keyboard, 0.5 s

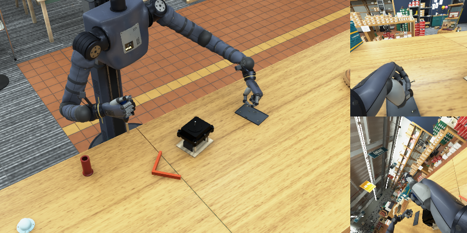R -177 1067 1306, 74 -17 65, 65 -7 -76, 0, tips 65 95 79, 22 43 79, 5 40 77, -11 38 76, -29 46 77. L 358 1338 1547, -33 84 -43, -70 8 71, 0, tips 18 -41 105, 19 -54 107, 7 -45 63, -10 -43 56, -22 -42 51. Base. Camera 1415, 0 67 74, 100 1 0

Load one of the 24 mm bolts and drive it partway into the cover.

R> d98 r30 w45 i2 q7 l1 ring 0 -1 -1 L> a37 r11 w3 k9 q5 j11
